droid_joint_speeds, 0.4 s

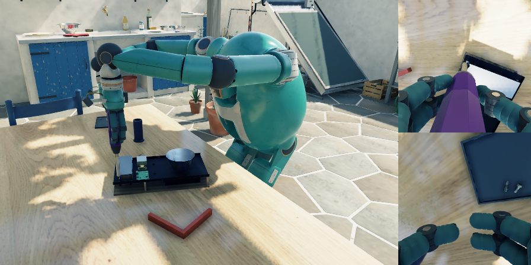R joints 68 82 -51 80 109 -80 132, 509 -396 74, -5 34 -94, -52 -81 -27, 10, tips 0 -14 130, 12 13 131, -12 13 130. L joints 109 42 -67 54 -93 97 -57, 653 164 202, 4 2 -100, -4 -100 -2, 22, tips 0 19 145, 12 -21 146, -12 -19 146. Torso joints 422. Base. Camera 892 1031 590, -48 -78 -39, -86 52 1

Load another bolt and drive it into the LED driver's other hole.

[-0.02, 0.09, -0.22, 0.00, -0.58, 0.03, 0.78, 0.92, 0.000, 0.000, 0.000, 0.000, 0.000, 0.000, 0.000, 0.000, 0.000, 0.00, 0.00, 0.00, 0.00, 0.00, 0.00, 0.00, 0.94, 0.000, 0.000, 0.000, 0.000, 0.000, 0.000, 0.000, 0.000, 0.000, 0.000, 0.000, 0.000, 0.000]
